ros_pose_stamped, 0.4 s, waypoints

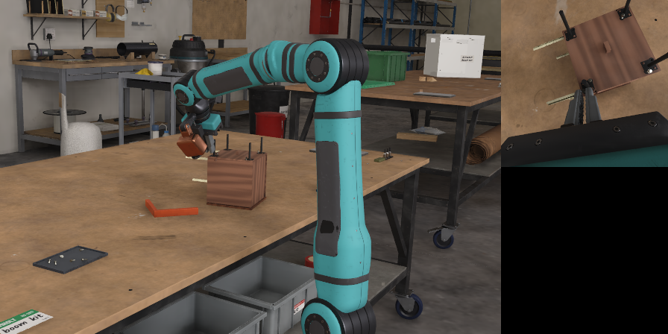R 644 -292 181, 6 -51 -86, -99 -11 -1, 6. Base. Camera -501 1337 555, 51 -83 -21, -85 -53 3
pose: {position: {x: 0.6443, y: -0.2916, z: 0.1805}, orientation: {x: 0.717, y: -0.645, z: 0.200, w: 0.175}}
gripper: {position: 0.0061}
base: {forward: 0.0000, left: 0.0000, turn_left: 0.000}

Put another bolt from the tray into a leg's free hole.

pose: {position: {x: 0.6441, y: -0.2915, z: 0.1768}, orientation: {x: 0.717, y: -0.645, z: 0.199, w: 0.175}}
gripper: {position: 0.0002}
base: {forward: 0.0000, left: 0.0002, turn_left: 0.000}
